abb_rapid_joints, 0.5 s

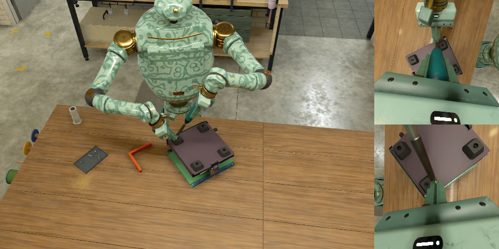R joints 69 34 -69 103 -122 84 -53, 470 -43 169, 0 52 -85, 100 0 1, 3. L joints 80 30 -56 105 127 -112 4, 467 50 315, 0 -47 -88, -97 20 -11, 31. Torso joints 319. Base. Camera 1527 -39 1385, -68 4 -73, 9 100 -3
T_ROB_R: MoveAbsJ [68.7,34.1,-68.8,103.0,-122.4,84.3,-53.2], vmax, fine, tool0;
T_ROB_R: g_MoveTo 2.7;
T_ROB_L: MoveAbsJ [80.4,29.8,-55.9,104.6,127.2,-111.8,3.8], vmax, fine, tool0;
T_ROB_L: g_MoveTo 31.5;
Set_torso [318.8];
Set_base [0.0,0.0,0.0];

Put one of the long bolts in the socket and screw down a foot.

T_ROB_R: MoveAbsJ [70.0,33.9,-68.8,104.4,-122.8,85.8,-51.2], vmax, fine, tool0;
T_ROB_R: g_MoveTo 0.0;
T_ROB_L: MoveAbsJ [80.5,29.8,-55.8,104.6,127.3,-111.7,3.8], vmax, fine, tool0;
T_ROB_L: g_MoveTo 21.4;
